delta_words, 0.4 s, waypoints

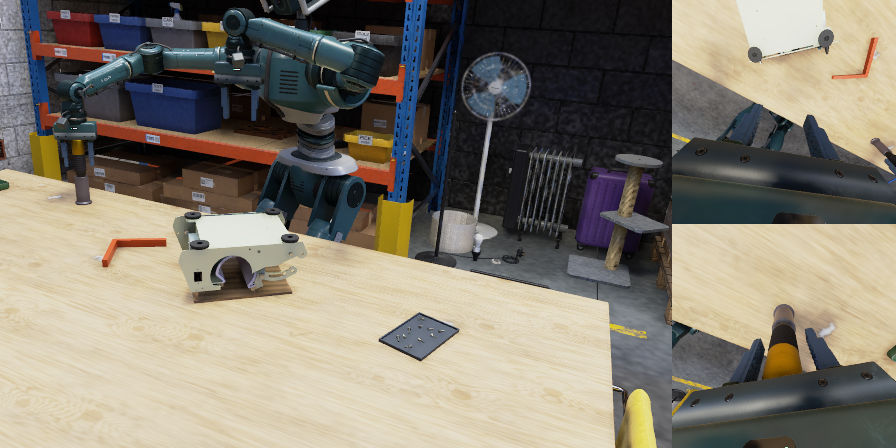R -748 450 1633, 0 100 0, -96 0 -26, 58. L -218 230 1347, 1 100 1, -99 1 11, 58. Base. Camera 579, 2 35 94, 100 -6 0

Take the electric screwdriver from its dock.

R down 4 L right 0
